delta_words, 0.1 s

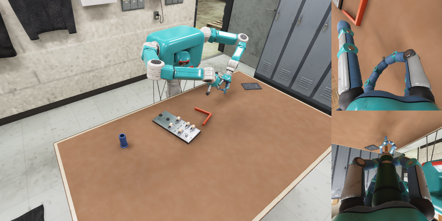R 328 651 1042, 45 65 62, -39 -48 79, 27, tips 0 -22 122, 22 0 122, 0 19 123, -19 0 122. L 429 813 1202, -39 76 -52, -68 14 72, 0, tips 0 5 110, 84 0 118, 0 -6 110, -75 0 122. Base. Camera 895, 0 65 76, 100 0 0

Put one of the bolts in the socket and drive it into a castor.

R up 1 tipaway 1 cw 1 tipleft 1 close 15t501531479i456500459m505458464r540500466 L left 3 up 5 near 6t500496496i501500500m500508493r500500500 B500500500
